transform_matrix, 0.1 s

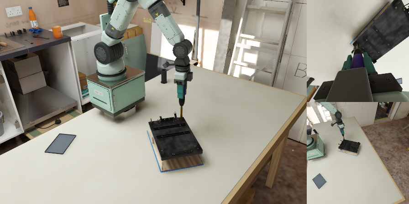R 408 54 226, 1 0 -100, 31 -95 0, 34. Camera 1074 -875 838, -59 64 -50, 75 66 -3
matrix: 0.951 0.310 0.006 0.408 0.310 -0.951 -0.001 0.054 0.005 0.003 -1.000 0.226; gripper: 0.034

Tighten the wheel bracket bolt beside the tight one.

matrix: 0.951 0.310 0.007 0.408 0.310 -0.951 0.000 0.054 0.007 0.002 -1.000 0.225; gripper: 0.000
